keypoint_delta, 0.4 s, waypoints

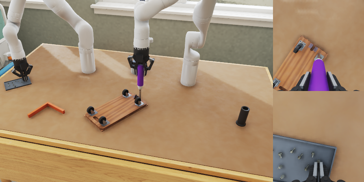R -690 839 1335, 0 100 0, 75 0 66, 2. L 25 660 1113, -1 100 0, 98 1 -22, 37. Camera 868, 0 57 82, 100 0 0

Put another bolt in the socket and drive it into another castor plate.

R501496500503500503496500497 L500499500491500502510501498
